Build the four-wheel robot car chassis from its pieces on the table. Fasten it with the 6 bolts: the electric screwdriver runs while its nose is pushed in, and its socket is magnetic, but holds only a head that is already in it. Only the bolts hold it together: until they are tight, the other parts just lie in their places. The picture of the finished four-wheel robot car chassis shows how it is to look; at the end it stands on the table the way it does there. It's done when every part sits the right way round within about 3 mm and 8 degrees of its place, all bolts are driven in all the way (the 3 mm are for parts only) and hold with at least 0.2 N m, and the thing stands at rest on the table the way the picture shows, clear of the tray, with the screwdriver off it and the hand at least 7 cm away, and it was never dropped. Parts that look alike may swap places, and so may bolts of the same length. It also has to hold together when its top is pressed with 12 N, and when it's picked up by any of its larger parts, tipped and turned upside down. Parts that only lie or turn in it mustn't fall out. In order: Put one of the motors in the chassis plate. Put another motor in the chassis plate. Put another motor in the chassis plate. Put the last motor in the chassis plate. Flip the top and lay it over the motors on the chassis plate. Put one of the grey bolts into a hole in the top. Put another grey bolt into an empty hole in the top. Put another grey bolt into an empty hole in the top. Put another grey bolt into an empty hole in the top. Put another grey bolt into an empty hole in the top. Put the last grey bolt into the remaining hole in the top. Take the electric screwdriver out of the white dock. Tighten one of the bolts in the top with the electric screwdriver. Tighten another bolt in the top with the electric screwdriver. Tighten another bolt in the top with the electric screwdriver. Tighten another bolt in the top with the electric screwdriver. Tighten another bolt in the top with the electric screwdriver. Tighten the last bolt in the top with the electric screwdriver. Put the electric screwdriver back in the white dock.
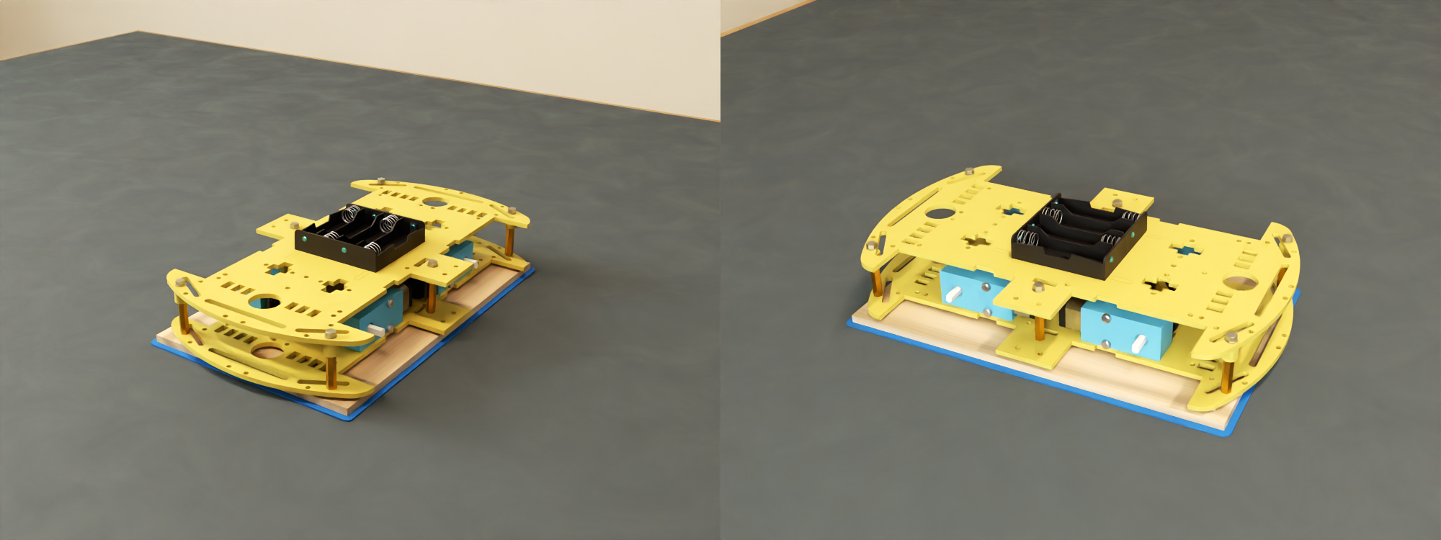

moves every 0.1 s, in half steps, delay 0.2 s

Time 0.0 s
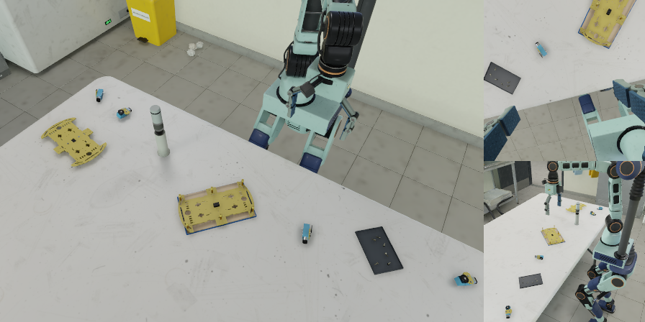C551 R553672418500600501415499553138e557606506

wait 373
R500508496
R502518492500498500460
R502536483499494497460
R504552475499492497460
R503570468499492497460
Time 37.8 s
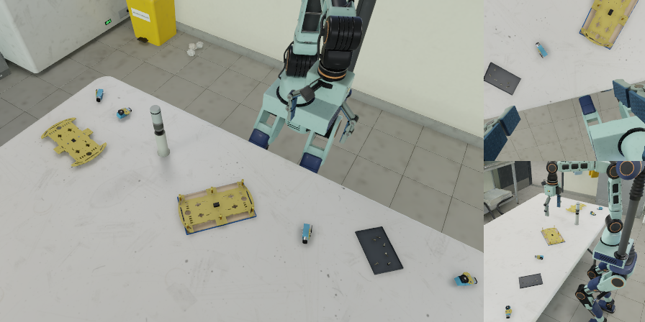C551 R553676416501600501414500551127e557606504

R506582463498490495460
R506590463497488494460
R507592465496488495460
R509590471496488495462
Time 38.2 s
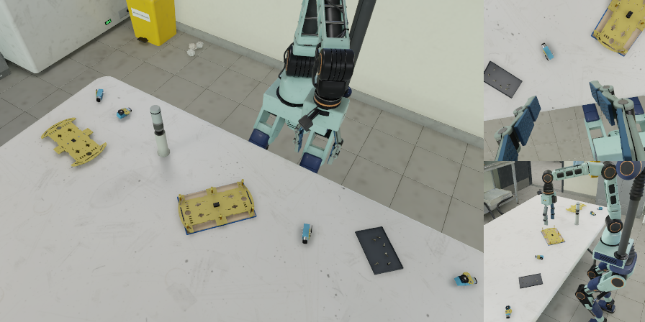C551 R554694408504600500411503545068e556609495

R509594471497488496500
R508594468497490496500
R508592468496490495500
R504592466496488495500
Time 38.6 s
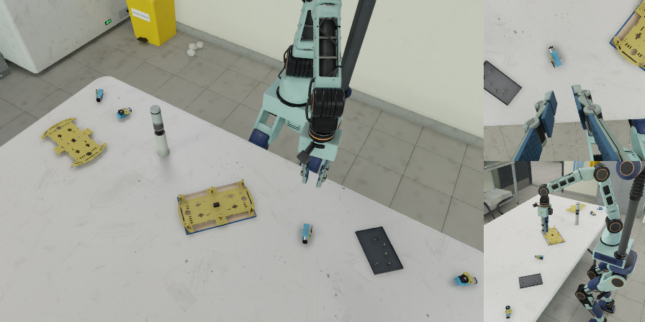C551 R556714401507600500407507537030e555613484

R503592463496488495500
R505590464496488495500
R508586468496488495500
R508576472496490495500
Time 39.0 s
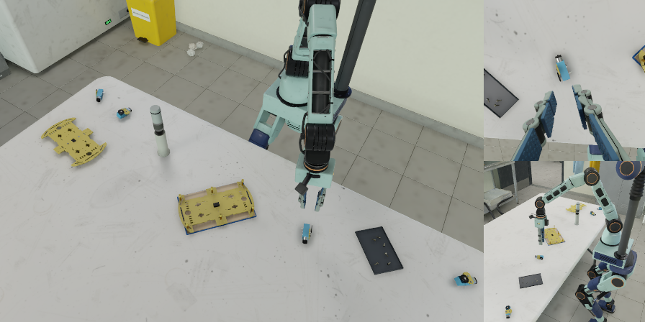C551 R557735394511599498405511528030e552620471

R505568478496494495500
R505546487496496498500
R504526493
R504512497
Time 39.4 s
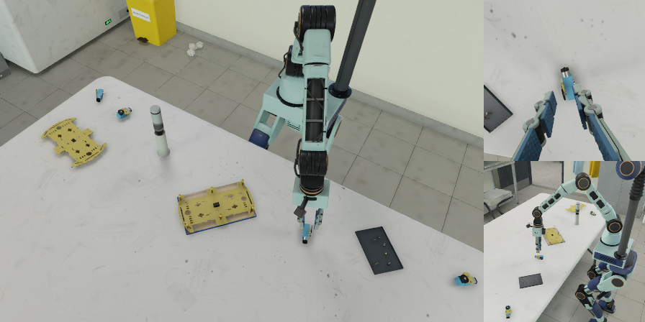C551 R558749389514599497403514522030e550627462

hold
hold
hold
hold
hold
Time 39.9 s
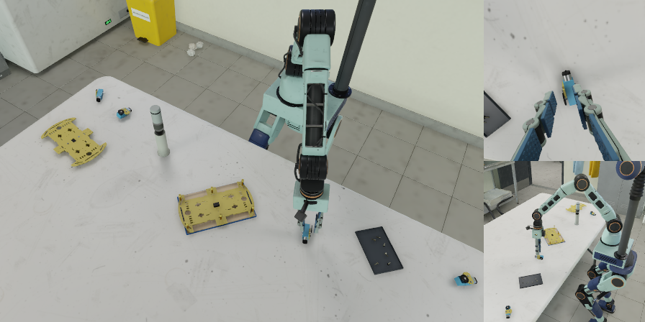C551 R559751388513599497403514522030e550628461

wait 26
R500500500500500500483
R499504502
R501510503
R504516502498500499500
R505520503
R504522502
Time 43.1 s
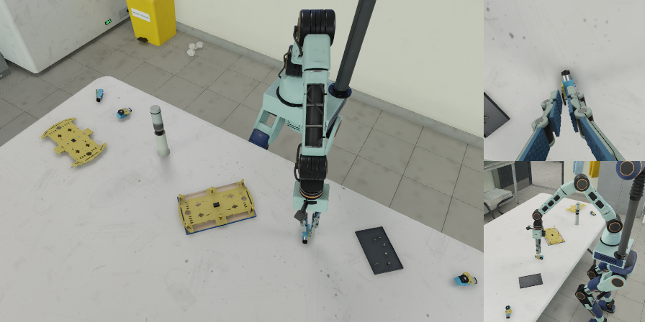C551 R559752389513599497403514522013e550628461

R503520499
R503514499
R501508498
R500504500
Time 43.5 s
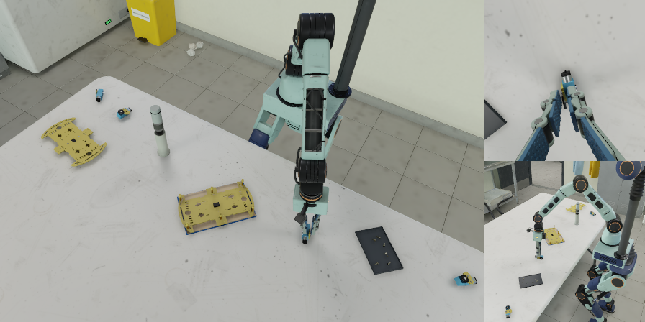C551 R560756389514599496403514522013e550630459

hold
R500500500500500500487
hold
hold
hold
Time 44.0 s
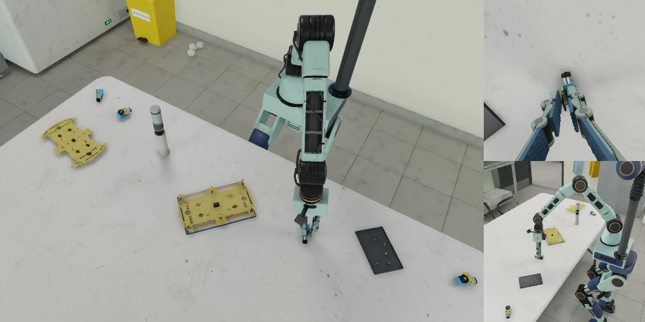C551 R560757389514599496403514522013e550630459

hold
hold
hold
hold
hold
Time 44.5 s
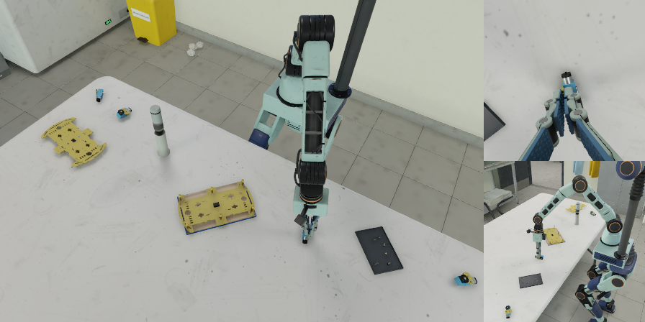C551 R560757389514599496403514522002e550630459

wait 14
R499498502
R496492503500502500500
R491486504503504499500
R477480510506510501500
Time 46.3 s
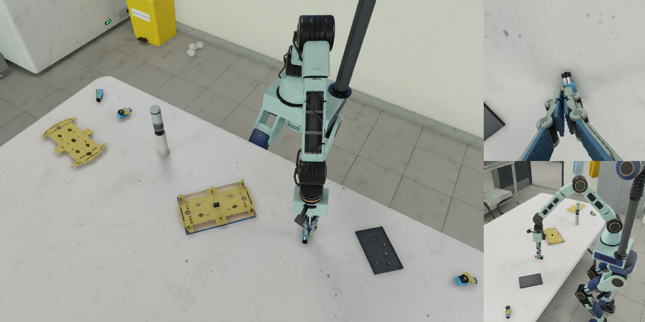C551 R560757389514599496404514522002e550630459

R457476518510518503500
R439474526514526503500
R425476535520534506500
R419476538521538507500
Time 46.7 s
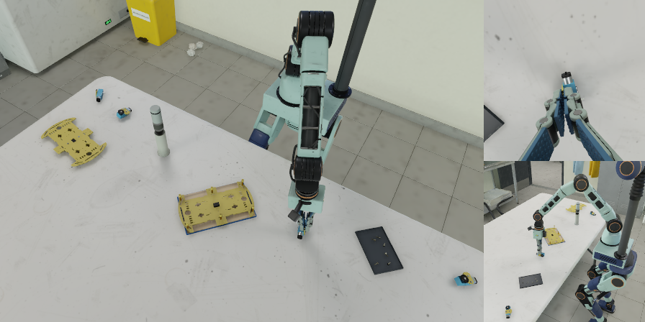C551 R553752392512599500406512533002e548628461

R416478539521538507500
R411478539522538509500
R411480541521538511500
R412480542520538513500
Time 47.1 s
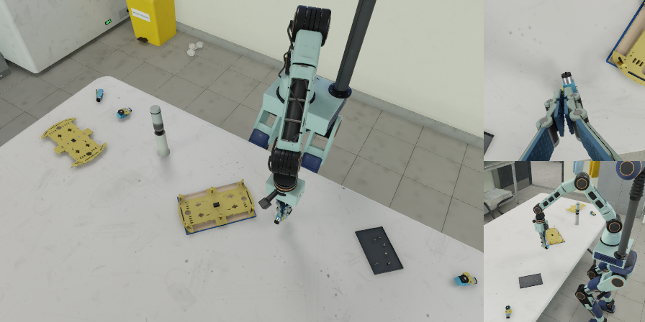C551 R534747401510599512419501559002e545627462

R412482542521538516500
R412482537521538516500
R412486537520536517500
R415488537518534517500
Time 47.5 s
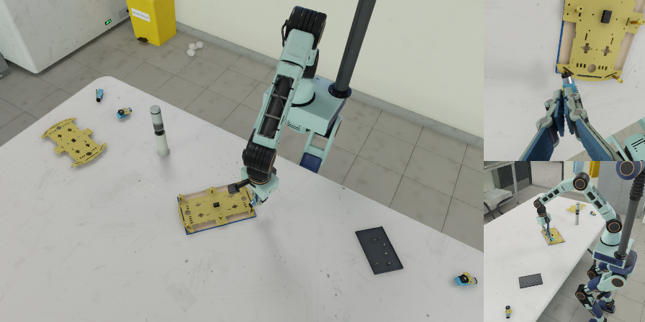C551 R515743410506597525441483579002e542630460

R425492535517532516500
R440502527513524514500
R457514522510518512500
R474522511505510507500
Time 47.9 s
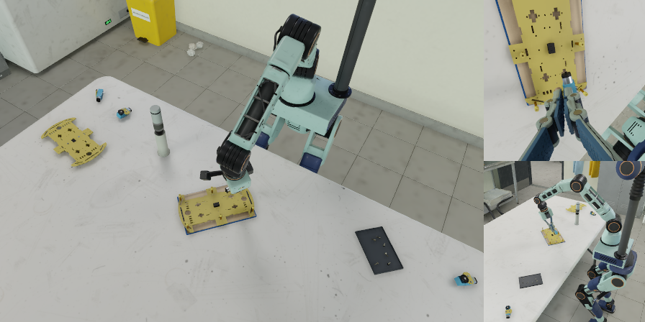C551 R497741418503593537465466587002e538634457

R488522505503504504500
R497518501
R500512500
hold
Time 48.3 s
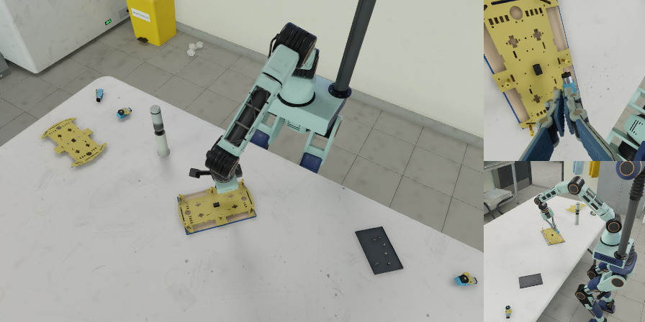C551 R492745420501591541472461588002e537637454

hold
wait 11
R500502500
R500506500
R500512500
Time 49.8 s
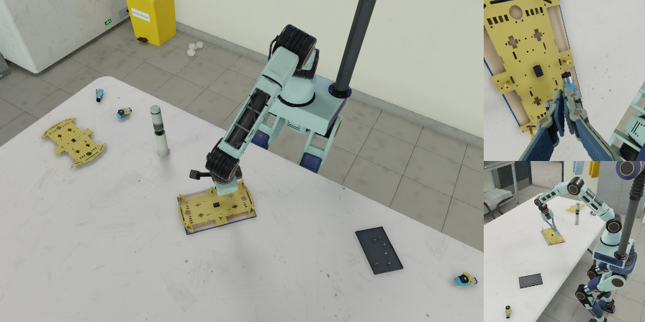C551 R493746420501592540472462588002e537638454

R500516500
R500516500
R500516500
R500514500
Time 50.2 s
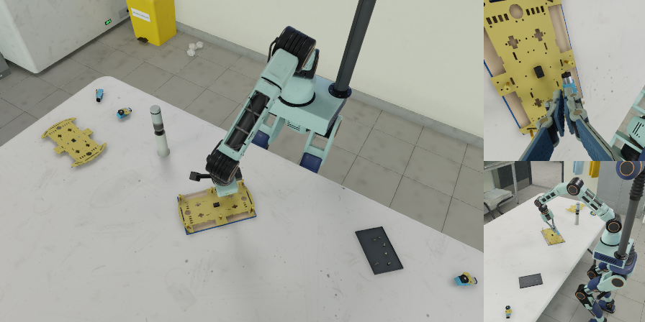C551 R492749420501591540472461588002e536639453

R500514500
R500514500
R498514499
R498514499
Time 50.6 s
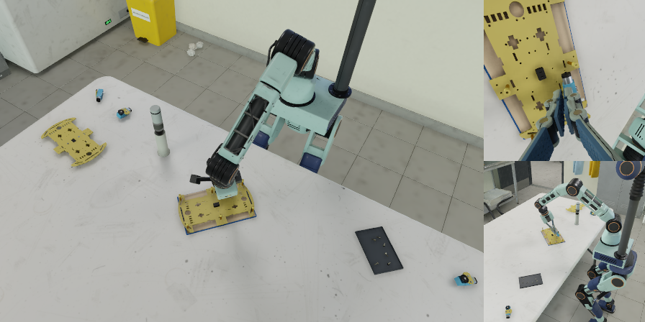C551 R492752420501592540472462588002e536641452

R500512500
R500508500
R500504500
R501504498
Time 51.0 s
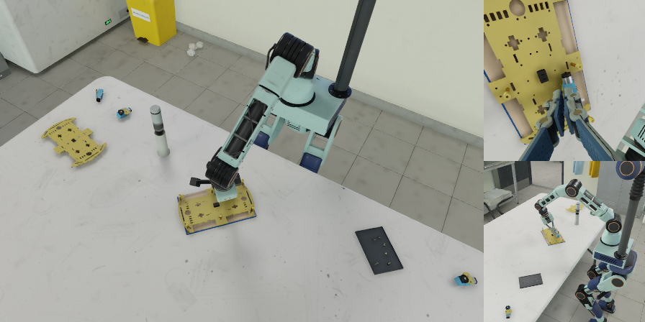C551 R492755420501592540472462588002e536642451

R499502497498500499500
R497502496496500498500
R496502498494500499500
R495502497492500498500
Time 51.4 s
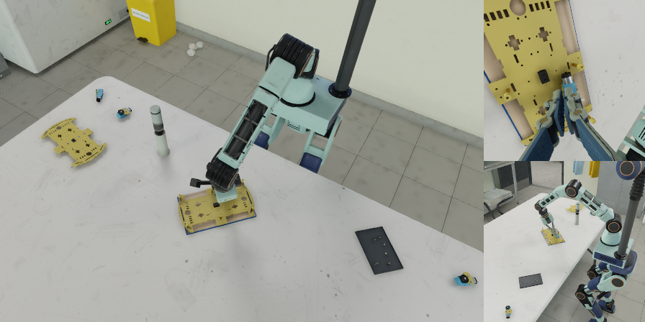C551 R492755420501592540472462588002e535642451

R495502502485500499500
R494500506476498499500
R494500508471498498500
R493500510472498497500
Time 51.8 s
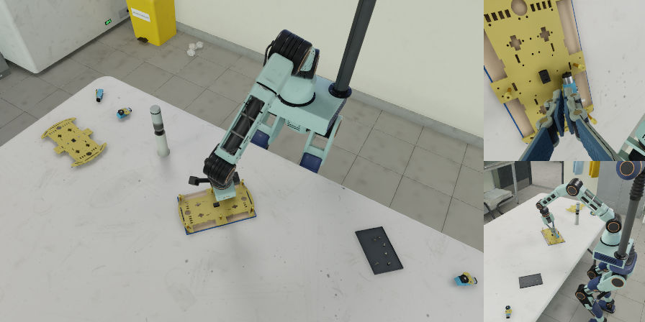C551 R492755420503594535472468590002e534639454

R494502508475498496500
R494502508479500498500
R494502506482500500500
R494504506481500501500
